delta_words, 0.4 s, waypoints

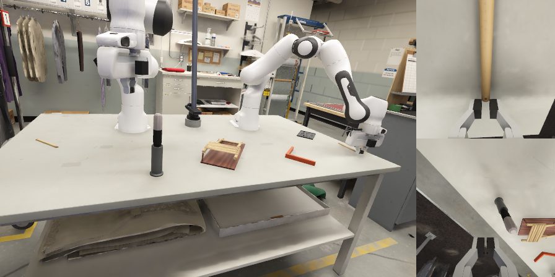R -218 106 661, 0 100 0, 29 -1 96, 3. L 843 381 1093, -1 100 0, 97 0 23, 11. Camera 406, 3 33 94, 100 -10 0

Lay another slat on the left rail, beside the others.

R tipaway 0 open 4 L left 26 up 52 near 7 ccw 2 close 3
